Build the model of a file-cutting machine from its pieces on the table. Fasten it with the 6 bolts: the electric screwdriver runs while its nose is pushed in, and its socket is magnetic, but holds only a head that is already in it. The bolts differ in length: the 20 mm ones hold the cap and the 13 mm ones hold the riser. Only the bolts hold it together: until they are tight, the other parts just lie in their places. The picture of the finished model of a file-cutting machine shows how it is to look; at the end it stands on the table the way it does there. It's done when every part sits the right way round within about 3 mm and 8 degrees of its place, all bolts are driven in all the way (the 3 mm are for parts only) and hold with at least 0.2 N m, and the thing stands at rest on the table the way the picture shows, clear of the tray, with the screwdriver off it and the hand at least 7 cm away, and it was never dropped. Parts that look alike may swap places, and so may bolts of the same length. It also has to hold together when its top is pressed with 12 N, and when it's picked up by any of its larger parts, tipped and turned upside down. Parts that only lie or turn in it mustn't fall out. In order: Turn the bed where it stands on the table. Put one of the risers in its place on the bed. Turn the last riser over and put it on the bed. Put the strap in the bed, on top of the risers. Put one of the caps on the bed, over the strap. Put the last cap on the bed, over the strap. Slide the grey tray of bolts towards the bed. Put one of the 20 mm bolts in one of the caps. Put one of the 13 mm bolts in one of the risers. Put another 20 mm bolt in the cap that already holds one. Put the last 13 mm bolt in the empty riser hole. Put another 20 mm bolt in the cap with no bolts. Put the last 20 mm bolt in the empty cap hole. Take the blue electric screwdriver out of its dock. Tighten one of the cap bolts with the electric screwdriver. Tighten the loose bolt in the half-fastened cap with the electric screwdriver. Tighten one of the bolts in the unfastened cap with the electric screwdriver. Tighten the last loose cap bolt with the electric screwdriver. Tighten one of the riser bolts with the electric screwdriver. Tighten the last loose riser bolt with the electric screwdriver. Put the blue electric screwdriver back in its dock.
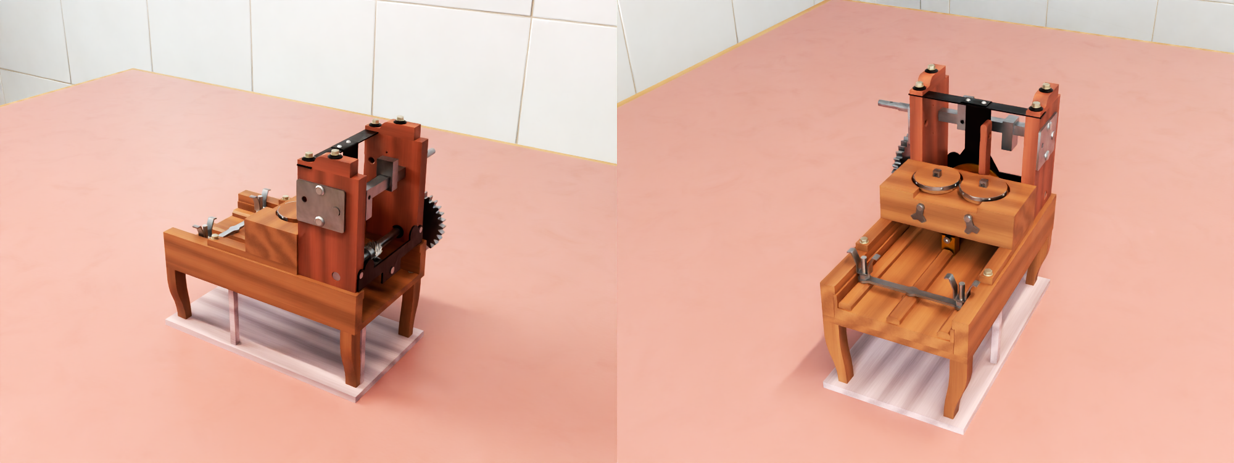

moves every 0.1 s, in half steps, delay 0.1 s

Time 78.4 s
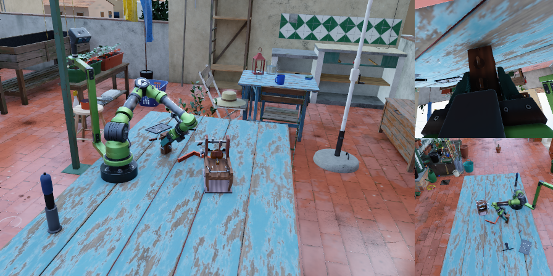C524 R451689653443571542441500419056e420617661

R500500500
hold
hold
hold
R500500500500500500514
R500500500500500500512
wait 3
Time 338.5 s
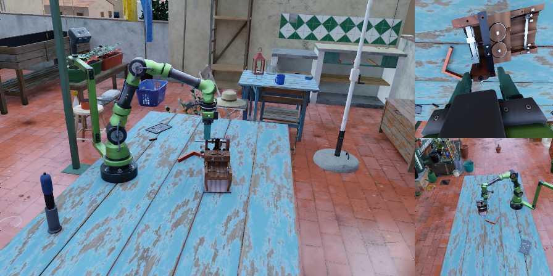C524 R504656603500600499503499400056e429577601

R496468512500500500506
R486466538500496500500
R474474567498488501500
R466480581497474499500
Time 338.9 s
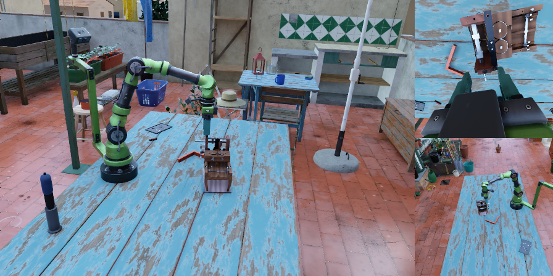C524 R502650607500600499504499400062e427577601

R462484587497462499500
R461486590495454498500
R461490590495450498500
R461494590496450500500
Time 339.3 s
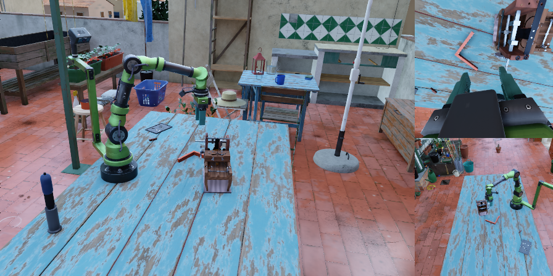C524 R494646626501600496531496405062e421575603

R459498590496452500500
R454506588494452500500
R452512583494450500500
R448518578494450500500
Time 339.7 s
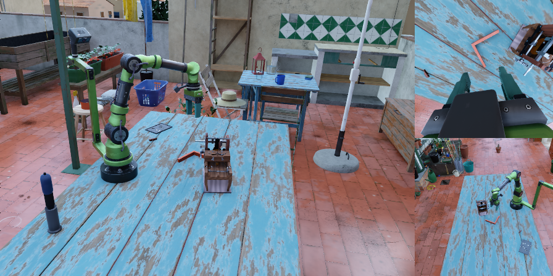C524 R485646646504600493564492424062e420576607

R443524576494450500500
R439530573493450503500
R440536568493452503500
R439538562493452503500
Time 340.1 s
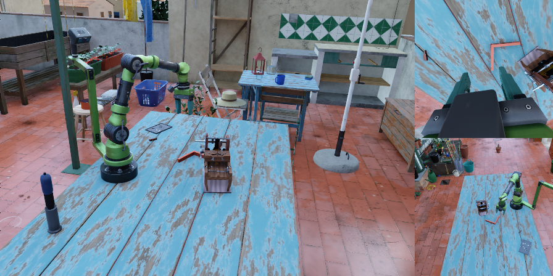C524 R473651663506599489589489455062e420577612

R436540555493450503500
R435548551493450503500
R434554545493452503500
R433554543491452504500
